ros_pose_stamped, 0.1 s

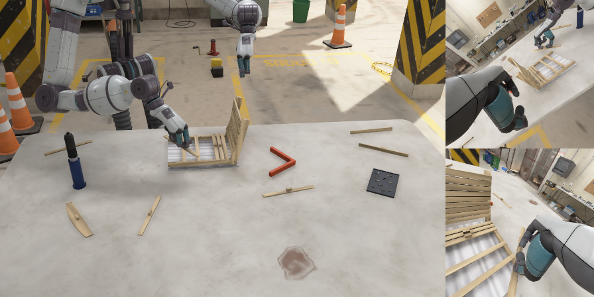R 594 -152 99, 3 15 -99, 100 0 3, 5, tips 24 39 133, 27 73 135, 9 56 78. L 481 253 236, 0 0 -100, -77 64 0, 15, tips 24 -33 133, 26 -82 135, 9 -55 93. Base. Camera 1740 -898 966, -65 54 -54, 64 77 0
right_pose: {position: {x: 0.5940, y: -0.1520, z: 0.0986}, orientation: {x: -0.705, y: -0.705, z: -0.065, w: 0.042}}
right_gripper: {position: 0.0046}
right_thumb: {thumb_x: 0.0242, thumb_y: 0.0393, thumb_z: 0.1330}
right_index: {index_x: 0.0268, index_y: 0.0728, index_z: 0.1355}
right_middle: {middle_x: 0.0089, middle_y: 0.0559, middle_z: 0.0784}
left_pose: {position: {x: 0.4814, y: 0.2529, z: 0.2357}, orientation: {x: -0.425, y: 0.905, z: 0.001, w: 0.001}}
left_gripper: {position: 0.0147}
left_thumb: {thumb_x: 0.0242, thumb_y: -0.0333, thumb_z: 0.1330}
left_index: {index_x: 0.0259, index_y: -0.0823, index_z: 0.1349}
left_middle: {middle_x: 0.0087, middle_y: -0.0546, middle_z: 0.0929}
base: {forward: 0.0000, left: 0.0000, turn_left: 0.000}

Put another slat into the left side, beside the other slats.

right_pose: {position: {x: 0.5958, y: -0.1241, z: 0.0986}, orientation: {x: -0.758, y: -0.649, z: -0.064, w: 0.032}}
right_gripper: {position: 0.0000}
right_thumb: {thumb_x: 0.0249, thumb_y: 0.0434, thumb_z: 0.1313}
right_index: {index_x: 0.0276, index_y: 0.0688, index_z: 0.1335}
right_middle: {middle_x: 0.0089, middle_y: 0.0553, middle_z: 0.0790}
left_pose: {position: {x: 0.4815, y: 0.2531, z: 0.2355}, orientation: {x: -0.425, y: 0.905, z: 0.000, w: 0.000}}
left_thumb: {thumb_x: 0.0241, thumb_y: -0.0335, thumb_z: 0.1330}
left_middle: {middle_x: 0.0087, middle_y: -0.0546, middle_z: 0.0930}
